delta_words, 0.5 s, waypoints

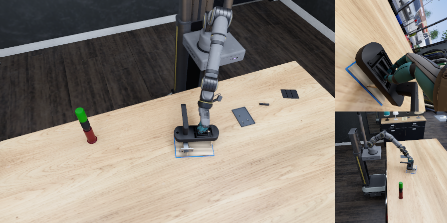R 149 945 639, -27 96 -2, 7 0 -100, 1, tips 11 30 105, 13 51 106, 6 37 56. Base. Camera 1789, 0 79 62, 100 0 0

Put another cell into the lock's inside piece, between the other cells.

R right 1 down 1 tipaway 0 open 8t502494500i499503500m500500500 B500500500
